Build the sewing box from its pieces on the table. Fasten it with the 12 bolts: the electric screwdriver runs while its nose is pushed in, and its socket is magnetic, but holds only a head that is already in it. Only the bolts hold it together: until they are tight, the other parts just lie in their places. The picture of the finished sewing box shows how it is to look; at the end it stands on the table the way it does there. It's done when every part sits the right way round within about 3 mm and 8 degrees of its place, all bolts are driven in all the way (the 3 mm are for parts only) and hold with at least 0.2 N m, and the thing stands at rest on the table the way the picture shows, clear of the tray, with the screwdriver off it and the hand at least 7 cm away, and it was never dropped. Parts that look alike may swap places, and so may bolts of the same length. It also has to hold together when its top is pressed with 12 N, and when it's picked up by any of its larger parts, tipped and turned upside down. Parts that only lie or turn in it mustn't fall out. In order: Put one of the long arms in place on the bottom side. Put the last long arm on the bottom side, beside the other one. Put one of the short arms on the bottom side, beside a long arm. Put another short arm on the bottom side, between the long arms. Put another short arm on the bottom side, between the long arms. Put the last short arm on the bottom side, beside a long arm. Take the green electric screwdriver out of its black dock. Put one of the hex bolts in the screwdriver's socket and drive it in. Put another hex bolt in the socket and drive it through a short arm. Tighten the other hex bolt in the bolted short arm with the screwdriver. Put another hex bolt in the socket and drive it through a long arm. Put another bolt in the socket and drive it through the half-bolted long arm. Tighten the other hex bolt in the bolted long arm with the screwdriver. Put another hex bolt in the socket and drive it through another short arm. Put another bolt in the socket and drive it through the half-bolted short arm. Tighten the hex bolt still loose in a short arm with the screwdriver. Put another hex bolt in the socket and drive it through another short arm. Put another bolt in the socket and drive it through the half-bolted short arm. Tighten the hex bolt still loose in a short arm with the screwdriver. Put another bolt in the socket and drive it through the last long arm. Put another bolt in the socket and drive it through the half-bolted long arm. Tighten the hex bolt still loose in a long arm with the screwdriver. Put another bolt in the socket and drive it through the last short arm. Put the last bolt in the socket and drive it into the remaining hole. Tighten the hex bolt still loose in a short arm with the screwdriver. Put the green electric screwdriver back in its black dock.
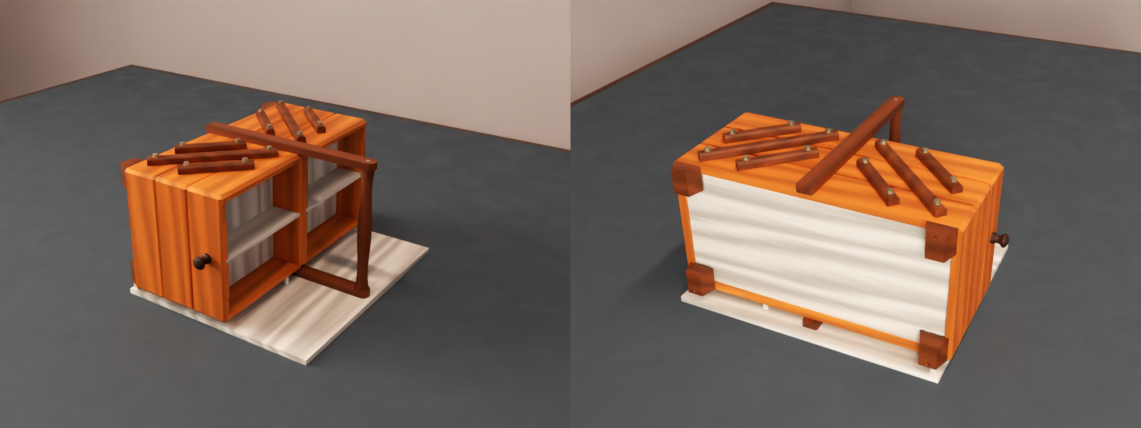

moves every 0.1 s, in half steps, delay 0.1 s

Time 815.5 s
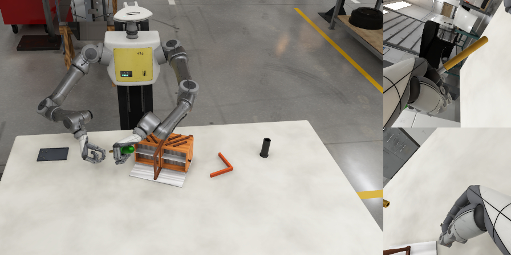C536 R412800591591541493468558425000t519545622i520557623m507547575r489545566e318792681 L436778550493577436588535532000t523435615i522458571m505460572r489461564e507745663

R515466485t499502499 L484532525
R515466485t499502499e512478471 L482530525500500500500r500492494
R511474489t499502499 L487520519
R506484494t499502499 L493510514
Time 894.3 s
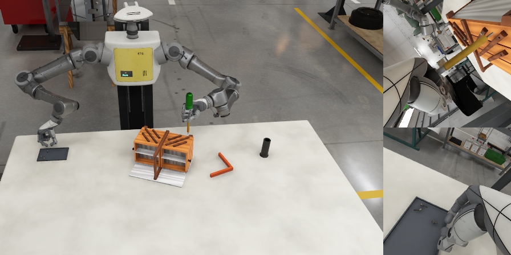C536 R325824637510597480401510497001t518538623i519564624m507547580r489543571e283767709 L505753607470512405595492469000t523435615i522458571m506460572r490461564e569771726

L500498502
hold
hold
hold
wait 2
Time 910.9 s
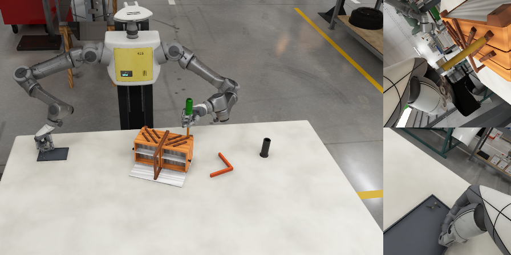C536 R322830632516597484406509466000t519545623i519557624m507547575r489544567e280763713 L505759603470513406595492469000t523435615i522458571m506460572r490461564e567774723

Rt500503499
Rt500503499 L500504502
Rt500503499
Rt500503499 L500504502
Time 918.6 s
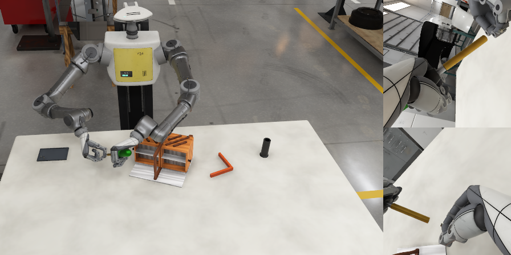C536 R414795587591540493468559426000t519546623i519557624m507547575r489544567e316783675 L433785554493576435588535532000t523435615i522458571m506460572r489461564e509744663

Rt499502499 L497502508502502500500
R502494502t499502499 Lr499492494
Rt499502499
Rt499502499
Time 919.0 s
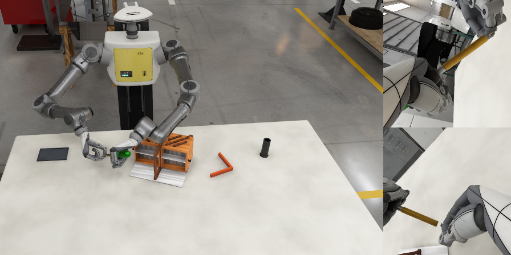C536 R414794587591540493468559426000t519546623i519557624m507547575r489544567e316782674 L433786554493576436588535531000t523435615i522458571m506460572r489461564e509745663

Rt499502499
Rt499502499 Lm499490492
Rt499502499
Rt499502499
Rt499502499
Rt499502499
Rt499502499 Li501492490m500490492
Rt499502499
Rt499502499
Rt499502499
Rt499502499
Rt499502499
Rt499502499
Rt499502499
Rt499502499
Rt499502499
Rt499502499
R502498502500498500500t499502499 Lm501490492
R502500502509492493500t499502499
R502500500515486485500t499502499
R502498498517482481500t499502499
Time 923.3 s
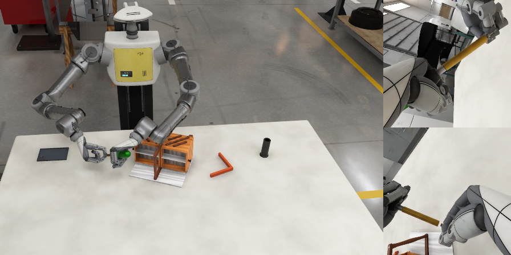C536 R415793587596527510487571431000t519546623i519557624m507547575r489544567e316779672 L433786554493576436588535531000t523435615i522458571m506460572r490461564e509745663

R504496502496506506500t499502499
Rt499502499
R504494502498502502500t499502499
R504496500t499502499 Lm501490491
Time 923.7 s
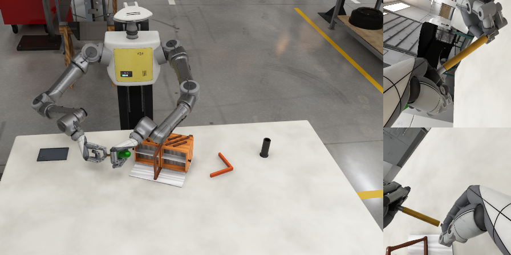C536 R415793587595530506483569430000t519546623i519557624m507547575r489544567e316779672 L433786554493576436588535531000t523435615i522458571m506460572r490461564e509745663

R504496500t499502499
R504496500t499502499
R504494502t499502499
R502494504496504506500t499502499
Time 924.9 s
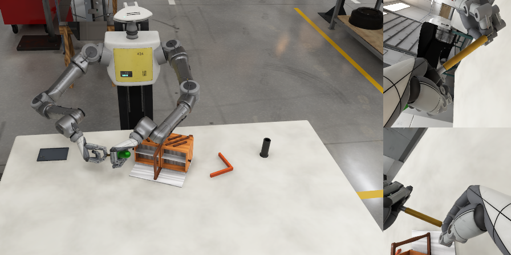C536 R416792587596526511488572432000t519545623i519557624m507547575r489544567e316778671 L433786554493577436588535531000t523435615i522458571m506460572r490461564e509745663

R504498504494506506500t499502499
R504500502t499502499
R502500500t499502499
R500498500500500502500t499502499 Lr500492493
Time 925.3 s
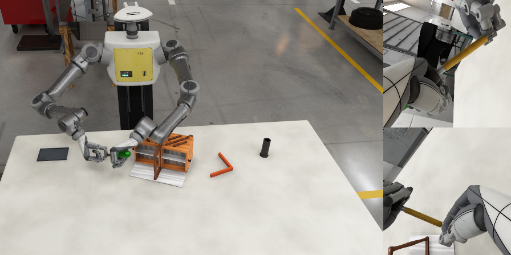C536 R416793586595529507484569430000t519545623i519557624m507547575r489544567e316778672 L433786554493576436589535531000t523435615i522458571m505460572r489461564e509745663

R500498500t499502499 L502494506500498500500
R498496502t499502499 L502494506
R498496502t499502499 Lm501490491
R498496502498504504500t499503499
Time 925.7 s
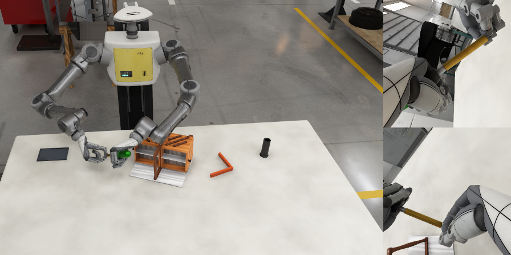C536 R416792586595530507483569430000t519545623i519557624m507547575r489544567e316778671 L433786554493576436588535532000t523435615i522458571m506460572r490461564e509744663

R500494504493506508500t499503499
R504494506489510509500t499503499 Lm500490492r499492494
R503494508489512511500t499502499
R504496506496504504500t499502499
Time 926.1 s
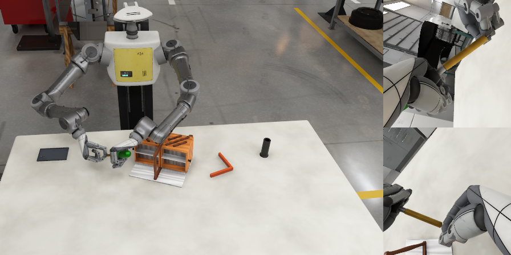C536 R415792586593537498473563427000t519545623i519557624m507547575r489544567e316779672 L433786554493576436588535532000t523435615i522458571m506460572r490461564e509744663

R504500502504494494500t499502499
R502502498513486485500t499502499
R500500498517480481500t499502499
R502498498515482483500t499502499
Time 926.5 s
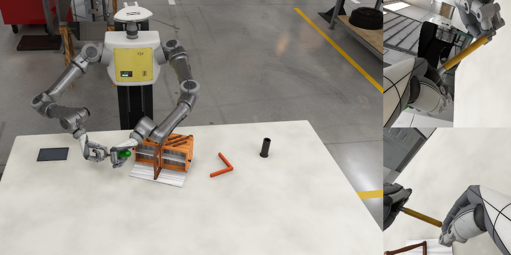C536 R416792586596528509486571431000t519545623i519557624m507547575r489544567e316777671 L433786554493576436588535532000t523435615i522458571m506460572r490461564e509745663

R502498500511488489500t499502499e511490487
R502498502502498498500t499502499
R502496506494506506500t499502499
R499498508491510509500t499503499 Lm499490492
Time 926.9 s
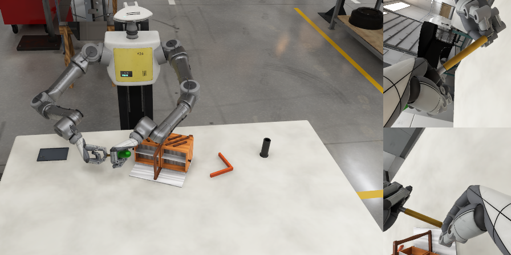C536 R416792586596523514492574433000t519545623i519557624m507547575r489544567e316776671 L433786554493576436588535532000t523435615i522458571m506460572r490461564e509745663

R497500508491510511500t499503499
R497502510493506508500t499503499
R497502508t499502499
R500502506t499502499
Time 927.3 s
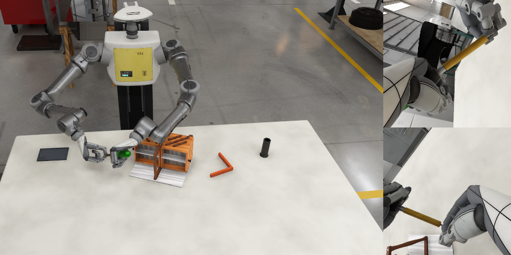C536 R415793587595530507483569430000t519545623i519557624m507547575r489544567e314777672 L433786554493576436588535532000t523435615i522458571m506460572r489461564e509744663

Rt499502499 Lm500490492
Rt499502499
Rt499502499
Rt499502499 Lr499492494
Rt499502499
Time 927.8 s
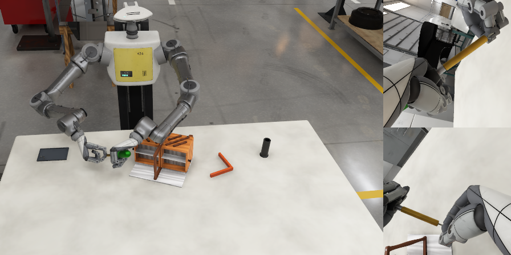C536 R415794587595530507483569430000t519545623i519557624m507547575r489544567e314777672 L433786554493576436588535532000t523435615i522458571m506460572r489461564e509745663

Rt499503499
Rt499503499
Rt499503499
Rt499502499
Rt499502499
Rt499502499
Rt499502499
Rt499502499
Rt499503499
Rt499503499 Lm501490492
Rt499503499
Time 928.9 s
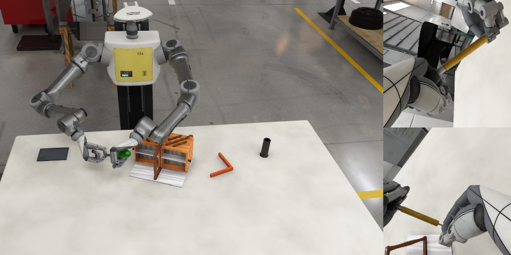C536 R415794587595530507484569430000t519545623i519557624m507547575r489544567e314777672 L433786554493576436588535532000t523435615i522458571m506460572r489461564e509745663

Rt499502499 Li501493490
Rt499502499 Lm500490492
Rt499502499
Rt499503499
Rt499503499
Rt499503499
Rt499502498
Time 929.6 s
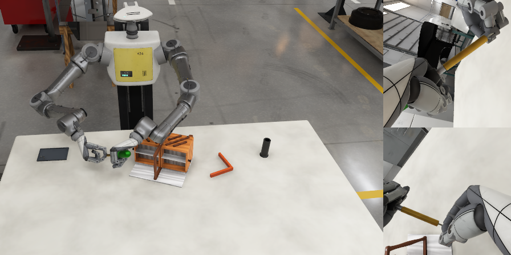C536 R415794587595530507484569430000t519545623i519557624m507547575r489544567e314777672 L433786554493576436588535532000t523435615i522458571m506460572r489461564e509745663

Rt499502498
Rt499503499
Rt499503499
Rt499503499
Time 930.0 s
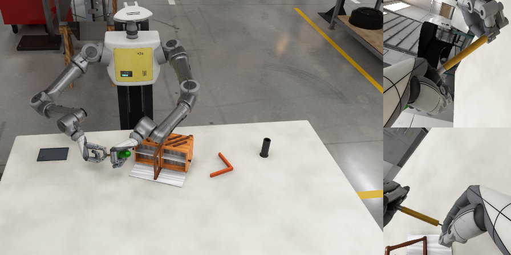C536 R415794587595530507484569430000t519545623i519557623m507547575r489544567e314777672 L433786554493576436588535532000t523435615i522458571m506460572r489461564e509745663

Rt499503499
Rt499503499 Lm499490492
Rt499503499 Lr500492494
Rt499503499
Rt499503499
Rt499503498
Rt499503498 Lm500490492r499492494
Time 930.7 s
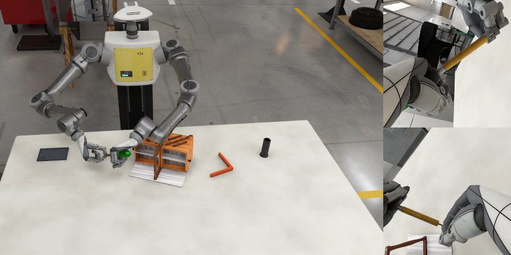C536 R415794587595530507484569430000t519545623i519557624m507547575r489544567e314777672 L433786554493576436588535532000t523435615i522458571m506460572r490461564e509745663

Rt499503499
Rt499503499
Rt499503499
Rt499502499i500499499 Li501492490
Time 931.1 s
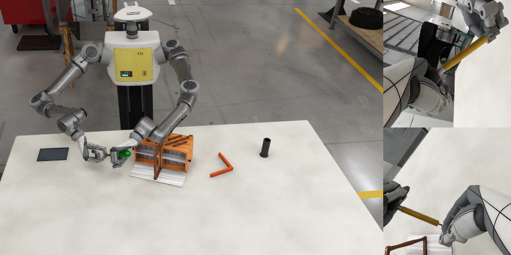C536 R415794587595530507484569430000t519545623i519557623m507547575r489544567e314777672 L433786554493576436588535532000t523435615i522458571m506460572r490461564e509745663

Rt500501500i500499500 L502494504
R500500504t500499500i500501500 L504492502
R497502508 L508488497
R495504510 L514484493500500500500
R489506509500496502500t499496500i499504500m500500502r500499502 L520478495498502498500
R483508511500490504500t499493499i499506500r500499503 L528472504494504496500
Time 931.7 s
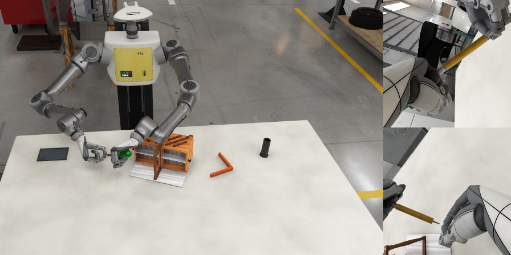C536 R414795588595530507484569430000t519544623i520558623m507547575r489544567e313777674 L435784552493576436588535531000t523435615i522458571m506460572r490461564e509745664

R469510512497474510500m499499503r500499503 L540460527487510489500
R457512511495458516500m499500502r500500502 L553452548479516483500i500492490
R449512513491448519500t500499500m500500502r500500502 L560446560473520480500e588494534
R447512515489444519500m500501502 L564446564471522480500
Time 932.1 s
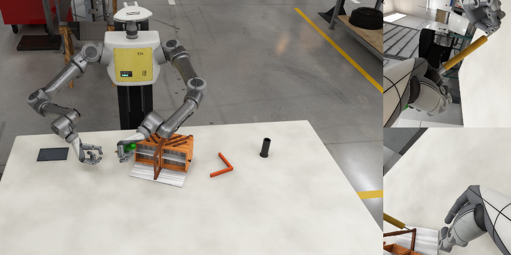C536 R406798591588538528495566425001t518538622i519564624m507546578r489543570e311771672 L444775558494568427594529519000t523435615i522458571m506460572r490461564e525741669

R445512514489442519500 L566446566471522480500r499492494
R445514516487442517500 L566444566471522480500
R447514517485444515500 L566442564469522482500
R447512515483444515500 L566444564467522484500m501490492
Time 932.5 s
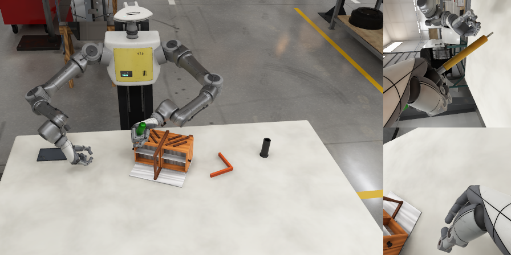C536 R389804596561554558523558422002t518538622i519564624m507547580r489543571e313765667 L459760572489548413599514495000t523435615i522458571m506460572r490461564e545742681

R447512513481442515500 L570452565467522486500
R445514512481442513500 L574464567465524486500
R447512515481444509500 L574480567463524488500
R447512519480442507500 L570496563463522490500
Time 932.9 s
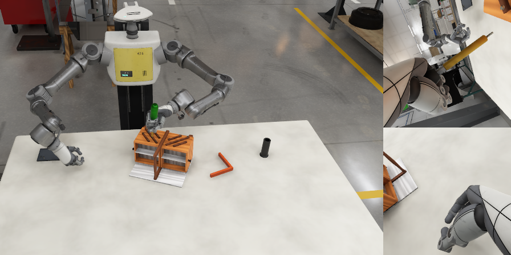C536 R377807599532566568547551428002t518538622i519564624m507547580r489543571e316762664 L471751585479528406598501479000t523435615i522458571m506460572r490461564e558756697

R447514519478442505500 L553512548472516492500m500490492
R447516519478444503500 L532520528484510497500i501493490
R443518518478444499500 L511516511
R443520520480442497500 L502508504500502500500
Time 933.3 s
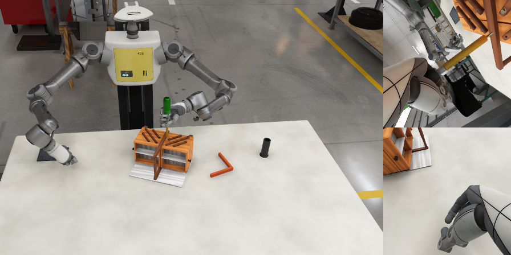C536 R364811601502577563574541447002t518538622i519564624m507547580r489543571e315761664 L481752593470512405595492469000t523435615i522458571m506460572r490461564e560768706

R442518524480442495500 L500502502m499490492
R444514526480444493500
R442514524483444491500
R440516522483444489500e485496511
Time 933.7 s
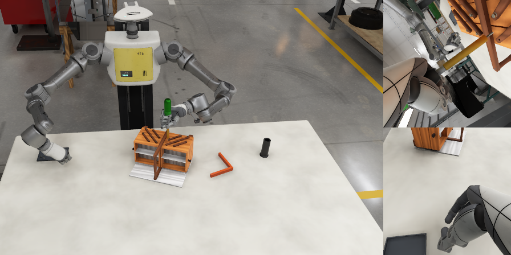C536 R350816604482587547592531478002t518538622i519564624m507547580r489543571e311762667 L481753593469512406594492468000t523435615i522458571m506460572r490461564e559769706

R442518524485444485500
R440516526487444485500
R440516524489444483500e483490509
R440516524489444483500
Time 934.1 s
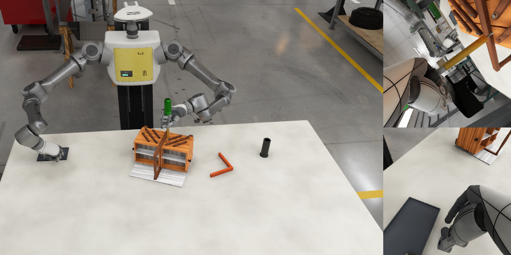C536 R338820608477593527597520516002t518538622i519564624m507547580r489543572e305761672 L481753593469512406595492468000t523435615i522458571m506460572r490461564e559769706

R445514518491448483500e492484501
R451514515495456484500e498478496
R467510512499472490500
R484504507498484496500
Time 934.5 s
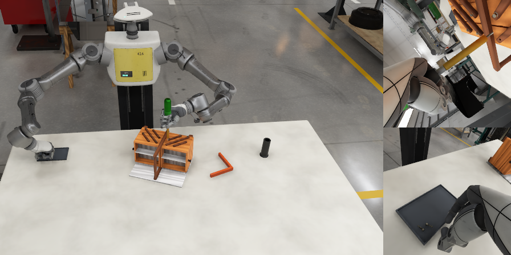C536 R326824611482597513586509549002t518538622i519564624m507547580r489543572e303757673 L480753593469512406595492468000t523435615i522458571m506460572r490461564e559769706

hold
hold
L500496504
hold
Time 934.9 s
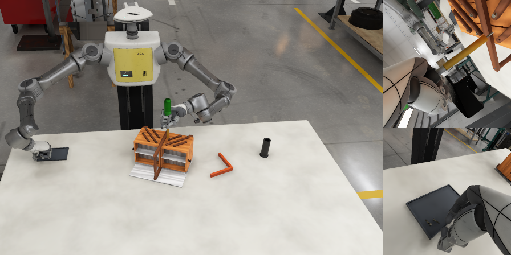C536 R326824612482598512585509552002t518538622i519564624m507547580r489543572e303757673 L480753593469512406595492468000t523435615i522458571m506460572r490461564e559769706

Lm500490491
hold
hold
hold
Lm500490492
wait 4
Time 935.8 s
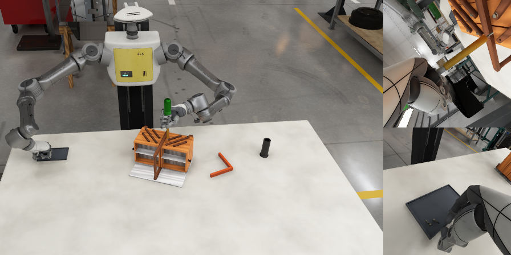C536 R326824611482598512585509552002t518538622i519564624m507547580r489543572e303757673 L480753593469512406595492468000t523435615i522458571m506460572r490461564e559769706

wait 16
R500498504t500501500i500499500 Lr498493493
R499500508 L502498498
R499502514t500502499i500498499m500500498r500500498 L501500492
R501508522i500497499m500500497r500500497 L499500488i501492490r499492494
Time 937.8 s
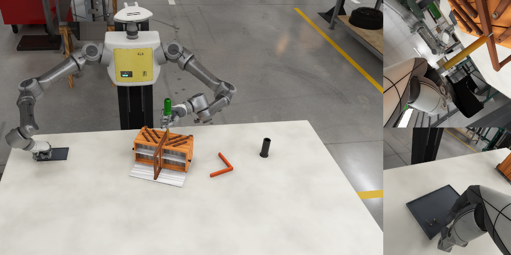C536 R326825612482598512585509552001t518539622i519564624m507547580r489543571e302758674 L481753592470512406595492468000t523435615i522458571m506460572r489461564e559769705

R502512528500498500500m500500497r500500497 L499500486
R502512524t500501500i500499500m500500498r500501498 L499500488
R503512516r500501498 L499502492
R501510508m500500499 L500504496r500492494
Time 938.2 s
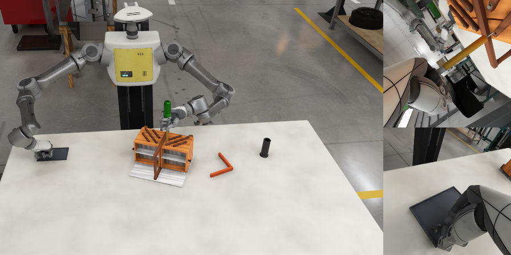C536 R326828617481598512584509553000t518540621i519561623m507547576r489544568e299759677 L480754589469512406594492468000t523435615i522458571m506460572r489461564e557770703

R502506504i500499500 L502504500
L504502502
Rt500501500 L504500504
R500498502 L500500506
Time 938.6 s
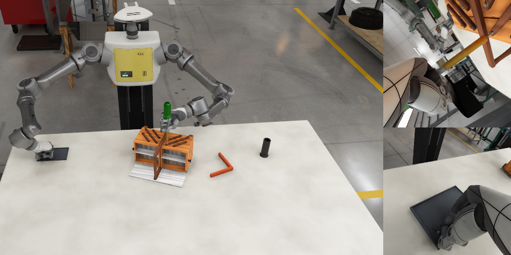C536 R326829617482598512585509553000t518540621i519561623m507547575r489544567e299759677 L480755589470512406595492468000t523435615i522458571m506460572r490461564e557770703

L496500506
Rt500499501i500501501m500500502r500499504 L500496502
L504494498
Rm500500502 L502496498
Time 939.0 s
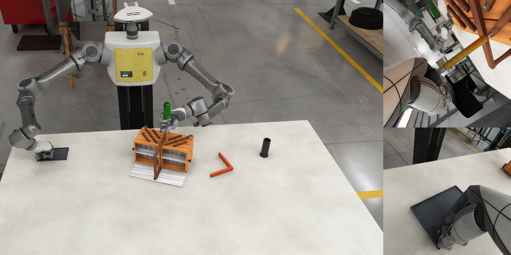C536 R326829617482598512585509553000t518541622i519561624m507547576r489544569e299759677 L480755588470512406595492468000t523435615i522458571m506460572r490461564e557771703

Rm500500502 L496496500
Rm500500502 L498496500
Rm500500502 L504498500
Rm500500502 L502498502
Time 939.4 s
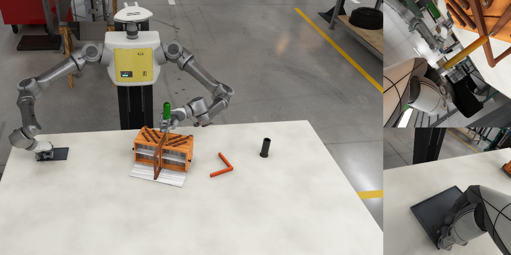C536 R326829617482598512585509553000t518540622i519562624m507547579r489543571e299759677 L480755588469512406594491468000t523435615i522458571m506460572r490461564e556771702

L498498504r499492494
L498498506
L504500506
hold
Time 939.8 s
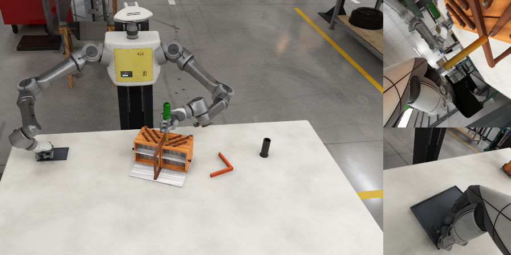C536 R326829617482598512585509553000t518540622i519562624m507546580r489543571e299759677 L480756588470512406595491468000t523435615i522458571m506460572r490461564e556771703

hold
hold
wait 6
R500500502
hold
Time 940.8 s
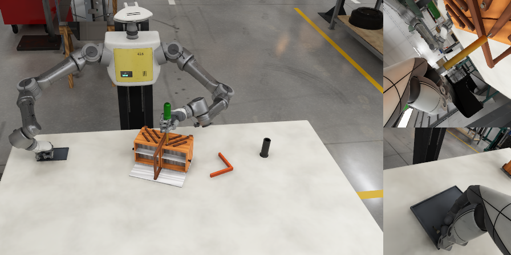C536 R326830617482598512585509553000t518540622i519562624m507546580r489543571e299759677 L480756588469512406595492468000t523435615i522458571m506460572r490461564e556771703

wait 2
R500500504t500502500i500498500
Rt501505500i501495500
R500500502 Li500492490
Rt500504500i500495500
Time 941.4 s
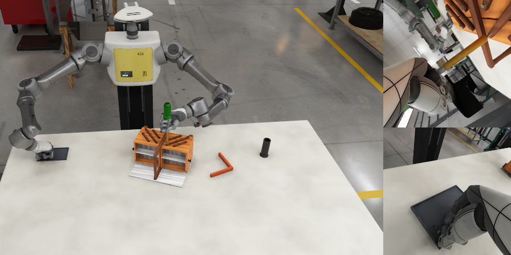C536 R326830617482598512585509553000t519544622i520558624m507547580r489543571e299760677 L480756588469512405595492468000t523435615i522458571m506460572r490461564e556771703

R502502502t500503499i500497499m500500499
Rt500504498i500496498m500500497r500500497
Rm500500496
Ri500497498r500500497
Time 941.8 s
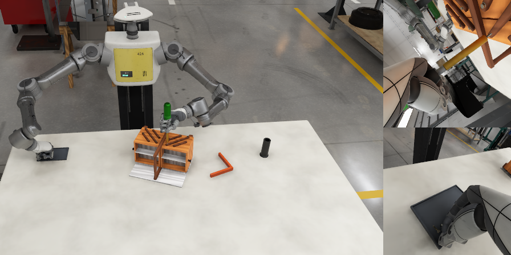C536 R326830617482598512585509553000t519544622i520556623m507547578r489543569e299760677 L480756588469512406595492468000t523435615i521458571m506460572r489461564e556771703

Rt500504499m500500497r500500497
Rt500504499m500500497r500500497 Li501492490
Rt500504499m500500497
Rt500504499i500498499m500500497r500501498e514536501
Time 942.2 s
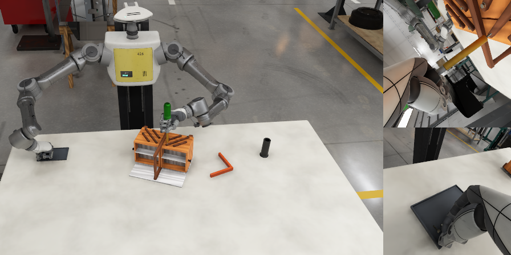C536 R326830617482598512585509553000t519544622i520556623m507547574r489543565e299760677 L480756588469512406595492468000t523435615i522458571m506460572r489461564e556771703

Rt500503499m500501498
Rt500503499
Rt500503499i500498499m499500501r500501500
Rt500502499r500500501
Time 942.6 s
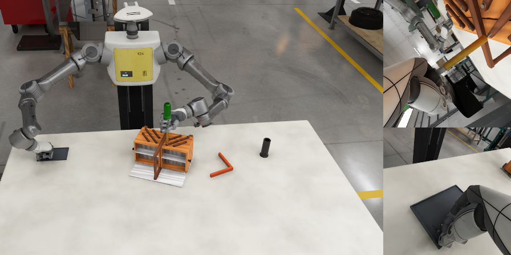C536 R326830617482598512585509553000t519544622i520556623m507547572r489545564e300764678 L480756588469512405595492468000t523435615i522458571m506460572r489461564e556771703

Ri500499500
Rt500502500m500500501r500500501
Rt500502500r500500501
Rt500502500m500500501
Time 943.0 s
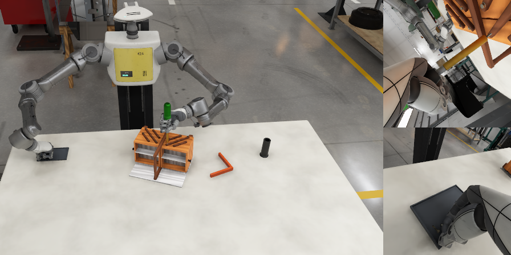C536 R326830617482598512584509553000t519544622i520557623m507547573r489545566e300764678 L480756588469512406595492468000t523435615i522458571m506460572r489461564e556771703

Rm500500501 L502500502
Rr500500501 L500502504
L500502504
L500502504
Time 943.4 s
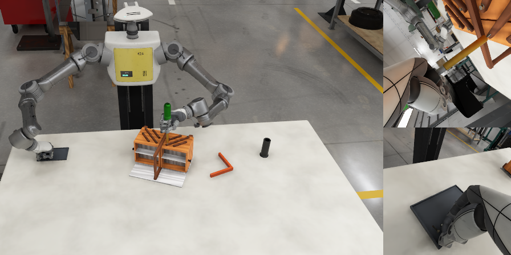C536 R326830617482598512584509553000t519544622i520557623m507547574r489544566e300764678 L480757588470512405595492468000t523435615i522458571m506460572r490461564e556771703

L500502504
Rt499502500 L498500504
Rt499502499m500500501
Rt499502499 L498500504
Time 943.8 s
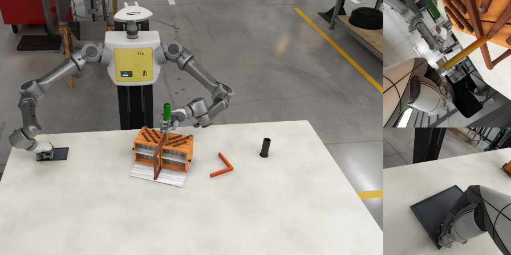C536 R326830617482598512584509553000t519544622i520557623m507547574r489544567e300764678 L480757589470512406595492468000t523435615i522458571m506460572r489461564e556772703

Rt499502499
Rt499502500
Rt499502500 L502500500
Rt499502500 L502500498
